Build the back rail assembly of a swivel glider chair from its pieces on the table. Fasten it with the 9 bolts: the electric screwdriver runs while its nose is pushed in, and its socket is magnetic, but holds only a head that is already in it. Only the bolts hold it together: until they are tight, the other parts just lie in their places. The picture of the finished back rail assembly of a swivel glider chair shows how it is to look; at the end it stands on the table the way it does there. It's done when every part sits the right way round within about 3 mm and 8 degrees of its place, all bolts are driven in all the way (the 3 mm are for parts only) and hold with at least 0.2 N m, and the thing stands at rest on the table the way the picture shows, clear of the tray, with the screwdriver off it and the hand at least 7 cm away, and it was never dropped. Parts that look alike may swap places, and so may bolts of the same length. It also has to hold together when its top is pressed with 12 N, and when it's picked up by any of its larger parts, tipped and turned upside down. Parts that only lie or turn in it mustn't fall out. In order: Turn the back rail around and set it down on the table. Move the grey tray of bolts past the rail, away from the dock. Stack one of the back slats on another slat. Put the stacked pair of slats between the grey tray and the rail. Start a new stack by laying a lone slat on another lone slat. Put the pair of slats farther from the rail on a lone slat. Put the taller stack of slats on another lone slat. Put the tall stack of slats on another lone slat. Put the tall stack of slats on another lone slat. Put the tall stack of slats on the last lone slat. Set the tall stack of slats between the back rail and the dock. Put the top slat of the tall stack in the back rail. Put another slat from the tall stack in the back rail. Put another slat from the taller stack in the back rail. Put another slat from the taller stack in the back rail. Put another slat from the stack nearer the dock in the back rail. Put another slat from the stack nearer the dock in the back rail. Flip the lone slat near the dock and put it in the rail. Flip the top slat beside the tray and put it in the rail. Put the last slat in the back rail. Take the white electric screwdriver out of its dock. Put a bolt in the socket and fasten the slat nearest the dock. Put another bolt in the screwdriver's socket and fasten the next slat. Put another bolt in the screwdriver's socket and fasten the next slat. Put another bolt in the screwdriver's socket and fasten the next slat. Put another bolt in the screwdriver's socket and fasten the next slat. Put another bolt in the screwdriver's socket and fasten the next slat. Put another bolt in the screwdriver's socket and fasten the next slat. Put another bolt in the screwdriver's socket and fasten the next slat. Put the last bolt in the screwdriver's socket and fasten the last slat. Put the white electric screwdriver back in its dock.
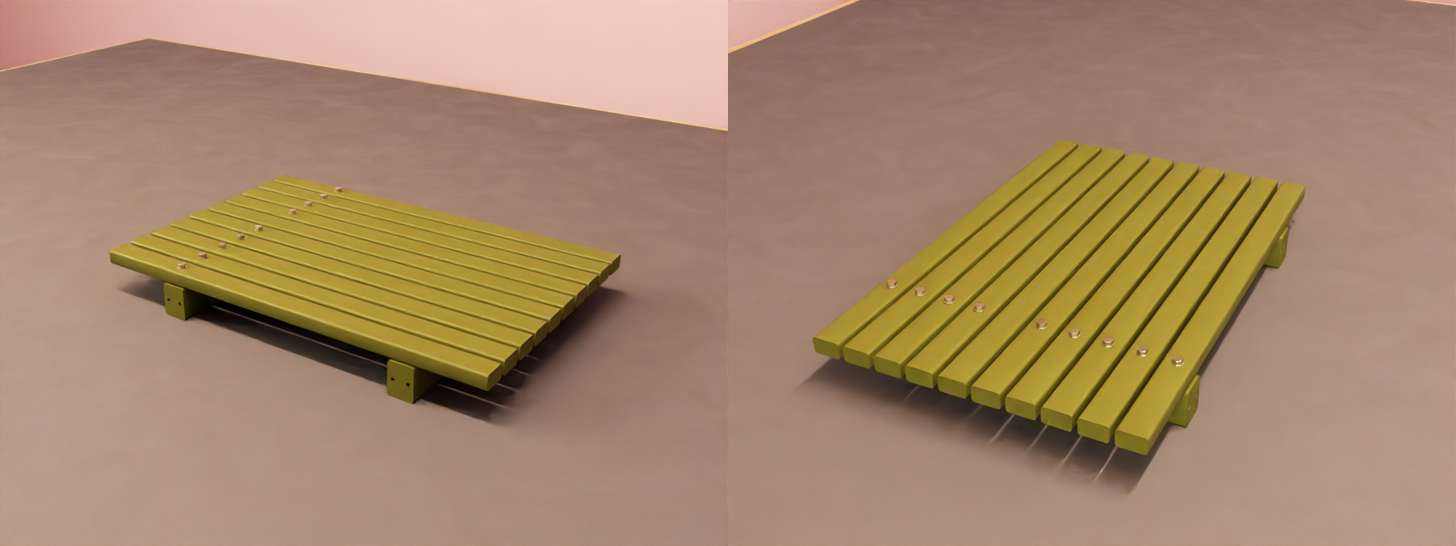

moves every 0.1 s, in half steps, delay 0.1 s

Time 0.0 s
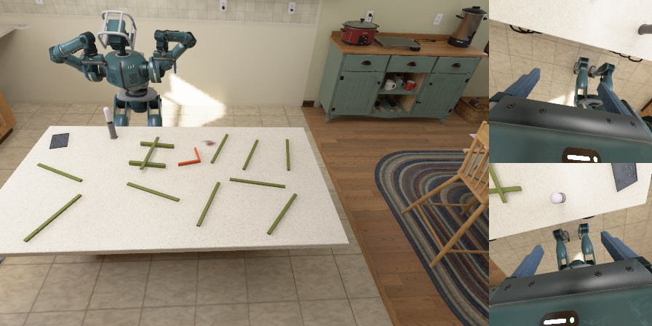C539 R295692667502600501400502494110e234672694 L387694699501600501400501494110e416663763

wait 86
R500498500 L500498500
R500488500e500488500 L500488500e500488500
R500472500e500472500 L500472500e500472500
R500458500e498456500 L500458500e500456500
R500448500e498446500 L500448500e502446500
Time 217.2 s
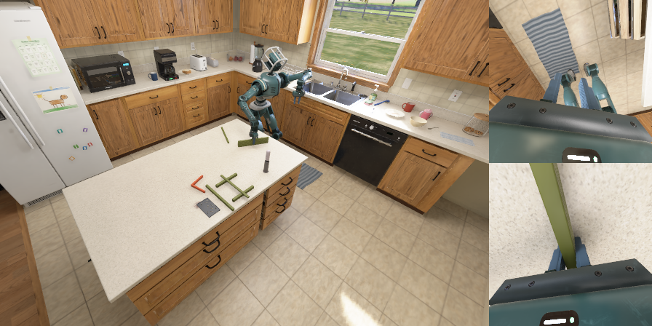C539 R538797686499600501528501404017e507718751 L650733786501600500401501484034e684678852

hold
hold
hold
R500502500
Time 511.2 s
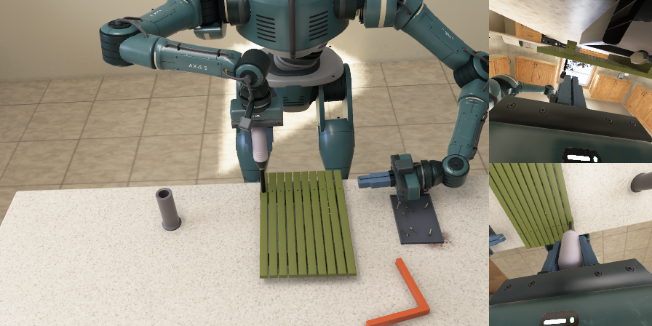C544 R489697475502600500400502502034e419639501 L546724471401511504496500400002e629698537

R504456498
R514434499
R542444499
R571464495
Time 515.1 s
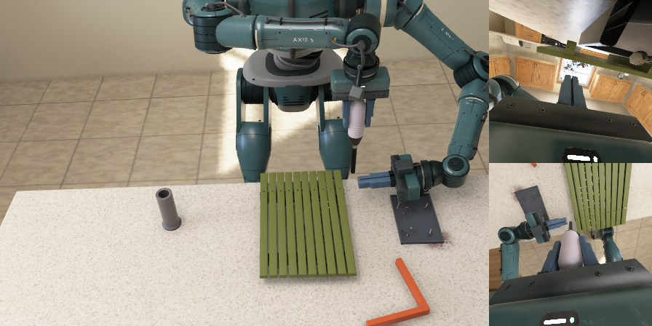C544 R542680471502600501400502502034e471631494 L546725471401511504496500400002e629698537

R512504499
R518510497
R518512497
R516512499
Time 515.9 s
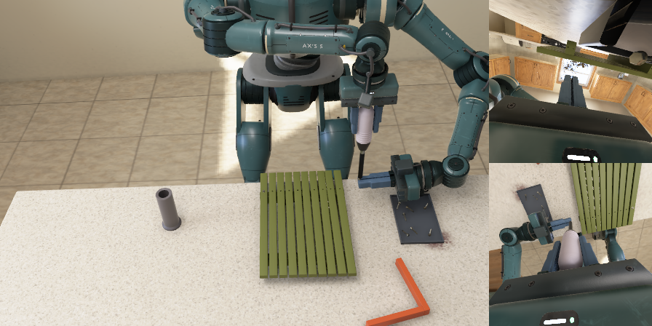C544 R547685471502600501400502502034e475633495 L546724471401511504496500400002e629698537

R500500500
R500500500
R500502500
R500502500500494500500
R500500500500480500500
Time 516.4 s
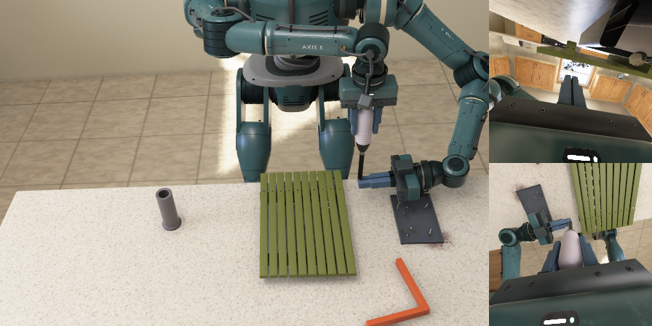C544 R546685471502600500400502502034e475634494 L546725471401511504496500400002e629698537

R500500500500468500500e502498502
R500500500500464500500
R502500502500464500500 L500496500
R502500502500464500500
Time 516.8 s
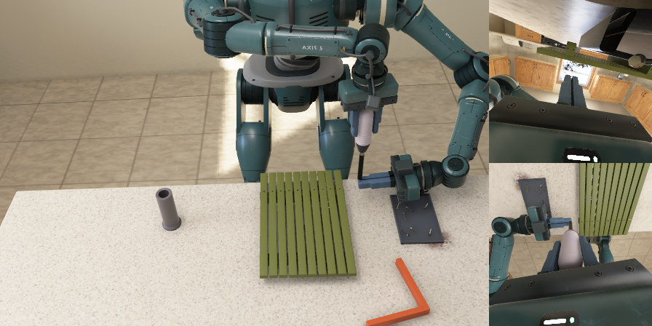C544 R546685470502600501402502481034e475634495 L546725471401511504497500400002e629698537

R500500502500464500500
R498500500500464500500
R498500500500464500500 L500498500500500502500
R500502500500464500500
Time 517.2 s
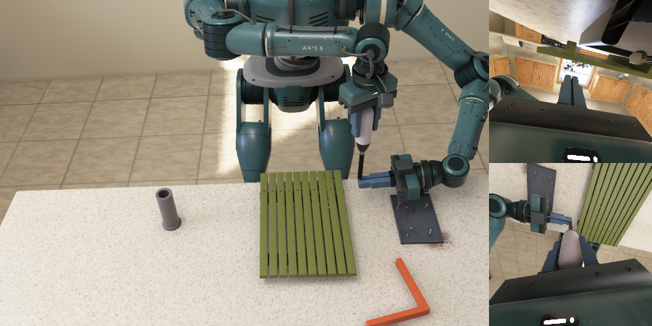C544 R547685471502600501411502455034e475635494 L546725471401511504496500400002e629698537

R500500500500484500500e502496500
R500500500500534500500
R500500502500576500500
R500502502500590500500e500490502
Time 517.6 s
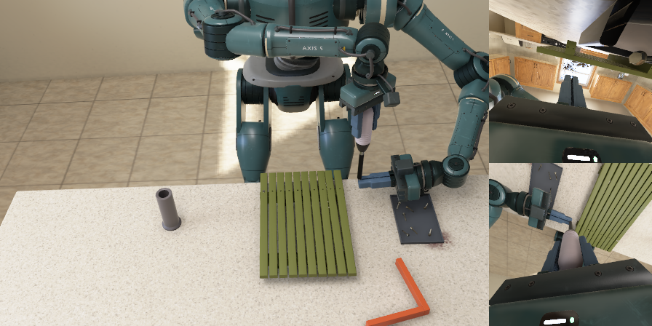C544 R547685470502600502413502452034e475635494 L546725471401511504496500400002e629698537

R500500500500590500500
R500500500500592500500
R500500500500592500500e500488502
R500498500500590500500
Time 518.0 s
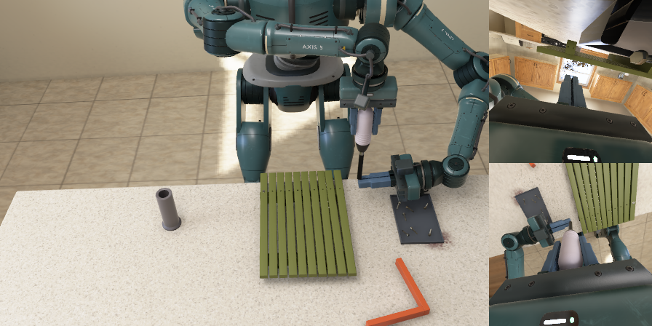C544 R546686471502600500402502519034e475633495 L546724471401511504496500400002e629698537

R500498500500562500500
R500500500500492498500
R500500500500432498500e498506500
R502500500500410500500
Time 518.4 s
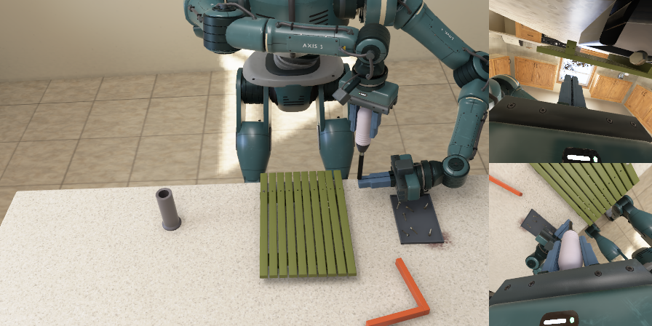C544 R546686471502600500415502552034e475632495 L546724471401511504496500400001e629698537

R502498500500406500500
R500498502500404500500e498508496
R498500502500418500500
R498500500500454500500
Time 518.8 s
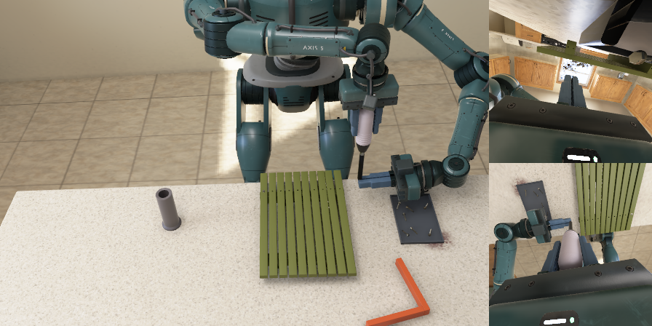C544 R547686471502600501400502493034e475634495 L546724471401511503497500400001e629698537

R500498500
hold
hold
hold
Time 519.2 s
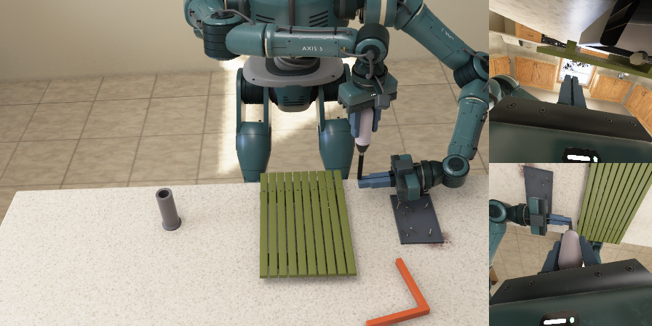C544 R547686471502600501407502464034e475635494 L546724471401511504496500400002e629698537

hold
hold
hold
hold
hold
hold
hold
hold
hold
hold
hold
hold
hold
hold
hold
hold
hold
hold
hold
hold
R500496500
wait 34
R500498502 L500502500500500500514
L500502500500500500510
R500498500
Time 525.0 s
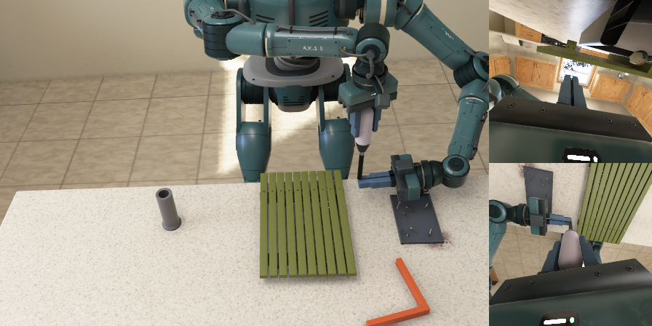C544 R547686471502600501406502465034e475635494 L546725471401511503497500400007e629698537

hold
hold
L512498499498500498500
L528496498496500496500
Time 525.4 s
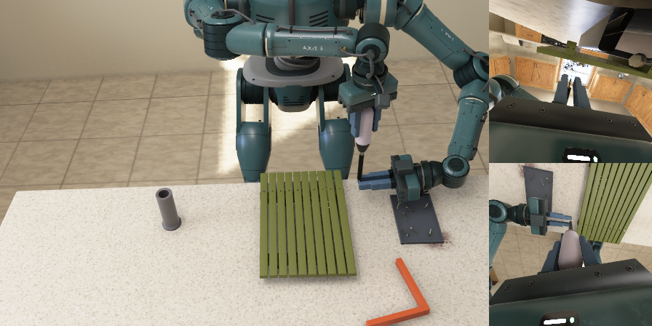C544 R547686471502600501406502465034e475635494 L546725471401511504496500400012e629698537

R494498500 L540496495491502485500
R486498499 L545498491482504471500
R464498501500506500500 L539500487475508458500
R438498502500512500500e434490491 L533504484469512450500
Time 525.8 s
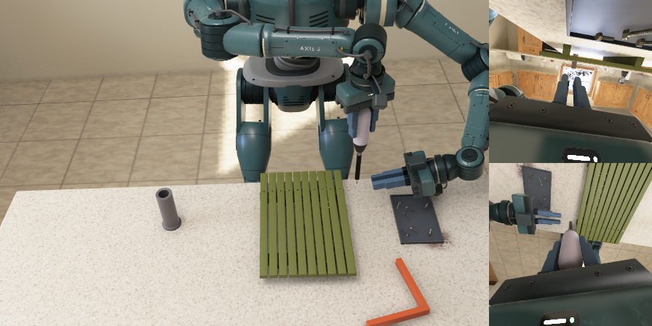C544 R545686471502600501406502465034e474635494 L554724470403523504495493400012e633693537

R414498502500516500500 L529502482468514446500
R402496503502520500500 L531502484470518444500
R396498503502524500500e397492505 L535502482472522442500
R393500505502524500500 L535502482474524444500
